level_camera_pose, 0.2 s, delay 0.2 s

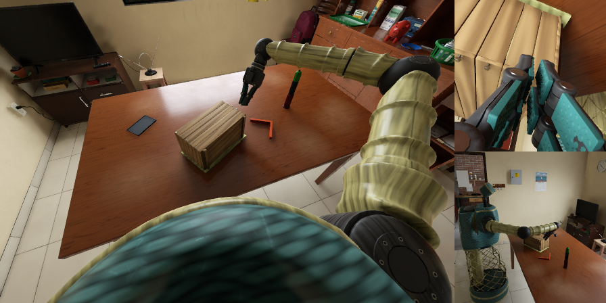R 84 487 660, -34 84 -43, 79 1 -61, 6. Base. Head -17 54. Camera 680, 0 81 59, 100 0 0
R521622415466584457579501439006 B500500500 E500500

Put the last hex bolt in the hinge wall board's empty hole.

R526626414462581456576500435006
